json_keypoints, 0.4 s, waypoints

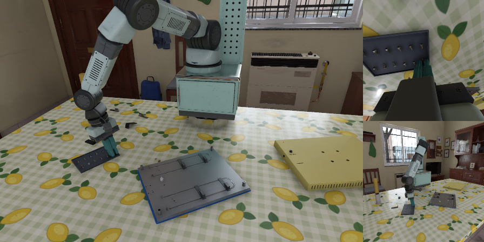R 367 -302 779, -3 19 -98, -88 45 12, 6. Camera 1001 154 1282, -85 -25 -46, -26 96 -4
{"arm": {"points": [370.5, -325.7, 896.6, 378.0, -308.3, 777.4, 355.0, -296.5, 780.5]}}

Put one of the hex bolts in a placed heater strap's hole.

{"arm": {"points": [337.9, -251.4, 943.6, 392.1, -234.3, 837.4, 374.6, -226.5, 831.6]}}
